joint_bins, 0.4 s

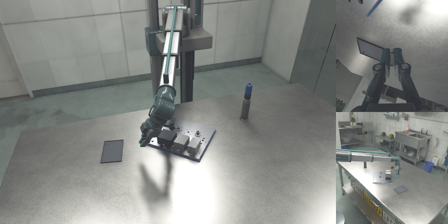R joints 19 81 217 217 -28 -89 -116, 821 -385 83, -27 -40 -88, 94 8 -33, 6. Torso joints 690. Base. Camera 1682 -464 831, -80 19 -57, 25 97 -4

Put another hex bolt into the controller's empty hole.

128 132 132 132 165 119 87 16 128 128 128 128
